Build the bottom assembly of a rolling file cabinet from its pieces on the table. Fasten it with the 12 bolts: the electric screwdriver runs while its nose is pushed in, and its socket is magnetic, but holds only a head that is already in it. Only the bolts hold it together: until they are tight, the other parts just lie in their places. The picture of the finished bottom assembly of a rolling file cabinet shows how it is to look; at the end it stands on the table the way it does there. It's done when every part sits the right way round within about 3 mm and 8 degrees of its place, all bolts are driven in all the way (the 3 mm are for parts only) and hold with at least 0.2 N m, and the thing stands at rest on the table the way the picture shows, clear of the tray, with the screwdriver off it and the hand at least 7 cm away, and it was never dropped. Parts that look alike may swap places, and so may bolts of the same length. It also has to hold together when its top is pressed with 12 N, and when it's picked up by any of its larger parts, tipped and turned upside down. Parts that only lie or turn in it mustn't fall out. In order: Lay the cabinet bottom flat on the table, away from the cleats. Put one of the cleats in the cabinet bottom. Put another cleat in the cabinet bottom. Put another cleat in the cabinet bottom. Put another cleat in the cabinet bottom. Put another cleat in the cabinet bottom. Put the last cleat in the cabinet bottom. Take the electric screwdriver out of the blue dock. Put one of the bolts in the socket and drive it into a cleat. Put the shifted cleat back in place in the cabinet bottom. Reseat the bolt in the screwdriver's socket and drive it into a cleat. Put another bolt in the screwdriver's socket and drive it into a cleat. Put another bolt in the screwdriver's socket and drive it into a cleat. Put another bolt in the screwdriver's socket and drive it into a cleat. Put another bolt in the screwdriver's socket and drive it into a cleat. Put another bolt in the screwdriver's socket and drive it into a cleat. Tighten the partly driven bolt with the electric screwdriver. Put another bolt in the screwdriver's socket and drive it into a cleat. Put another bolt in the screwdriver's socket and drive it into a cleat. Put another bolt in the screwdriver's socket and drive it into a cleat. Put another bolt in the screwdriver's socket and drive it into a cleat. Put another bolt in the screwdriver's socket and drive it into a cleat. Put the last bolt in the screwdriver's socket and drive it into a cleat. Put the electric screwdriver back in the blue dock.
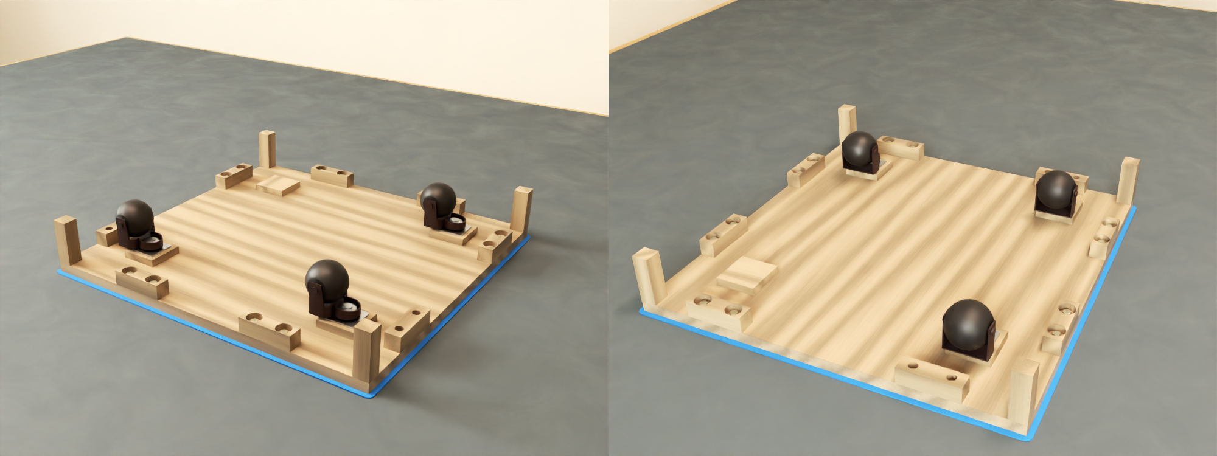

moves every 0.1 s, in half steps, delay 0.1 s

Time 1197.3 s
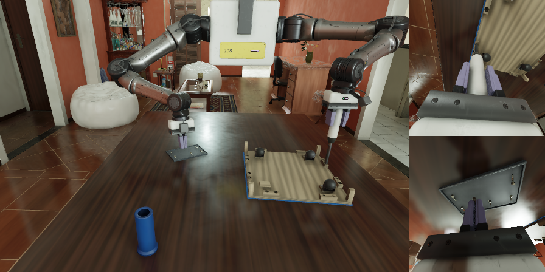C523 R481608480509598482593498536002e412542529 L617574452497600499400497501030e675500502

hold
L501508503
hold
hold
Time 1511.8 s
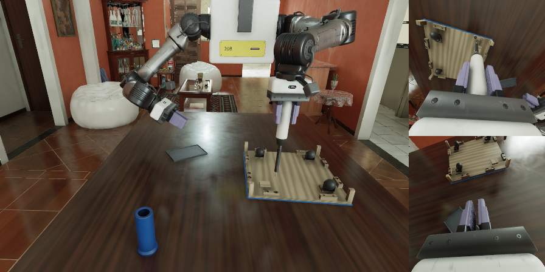C523 R486574456583553483481498402009e420558540 L559557408497600499400497501029e610498470

L498552499e487524500
L498534499
L498514499
L500502500
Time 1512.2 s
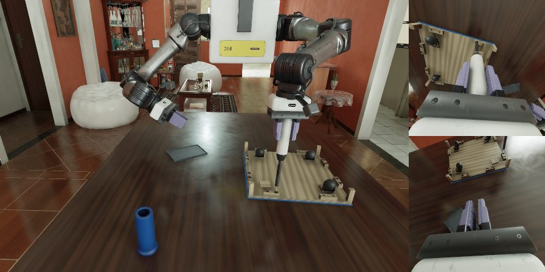C523 R486574456583553483481498402009e420557540 L559568407498600498400498501029e608503470

hold
hold
hold
hold
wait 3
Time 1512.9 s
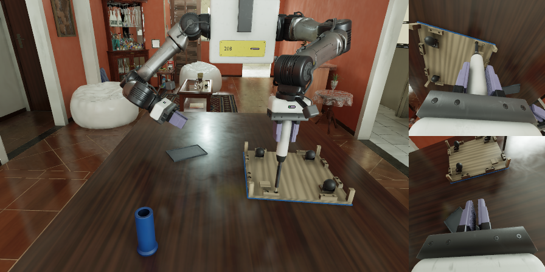C523 R486574456583553483481498402009e420557540 L559569407498600498400498501029e608504470

hold
hold
hold
hold
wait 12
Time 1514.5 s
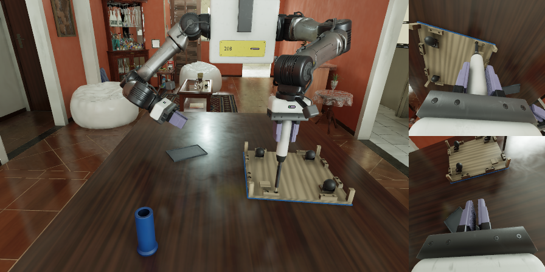C523 R486574456583553483481498402009e420557540 L559568407498600498400498501029e608504470

hold
hold
hold
hold
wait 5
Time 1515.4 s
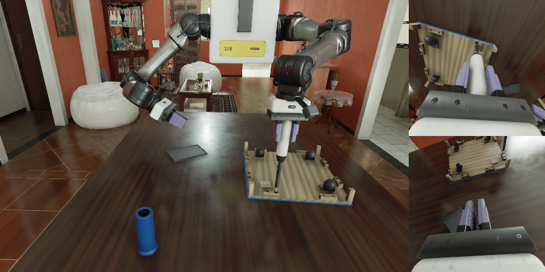C523 R486574456583553483481498402009e420557540 L559568407498600498400498501029e608504470

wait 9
L501500498
L501506498
L501510498
hold
hold
